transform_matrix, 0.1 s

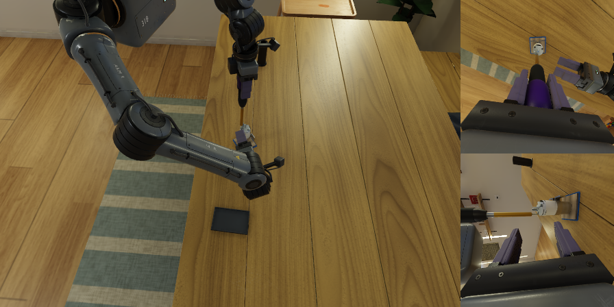R 436 -171 119, -46 83 -31, 38 -13 -92, 60. L 405 -93 271, 0 0 -100, 57 -82 0, 35. Base. Camera 617 -759 918, -21 54 -81, 93 36 0
right matrix: 0.805 0.377 -0.458 0.436 0.535 -0.131 0.835 -0.171 0.254 -0.917 -0.307 0.119; gripper: 0.060
left matrix: 0.824 0.567 0.000 0.405 0.567 -0.824 -0.001 -0.093 0.000 0.001 -1.000 0.271; gripper: 0.035
base: 0.000 0.000 0.000

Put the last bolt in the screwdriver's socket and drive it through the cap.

right matrix: 0.806 0.376 -0.458 0.437 0.535 -0.130 0.835 -0.171 0.255 -0.917 -0.306 0.118
left matrix: 0.824 0.567 0.000 0.405 0.567 -0.824 -0.001 -0.093 0.000 0.001 -1.000 0.270; gripper: 0.025
